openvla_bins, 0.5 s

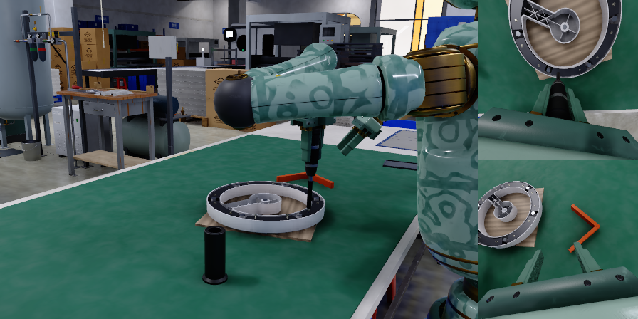R 316 -34 1273, -65 73 22, 5 -25 97, 60. L 170 -11 988, -2 97 25, 74 -16 65, 29. Base. Camera 417, 1 -97 -25

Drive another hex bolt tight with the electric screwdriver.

128 128 128 128 128 128 139 127 133 129 128 128 128 45 128 128 128
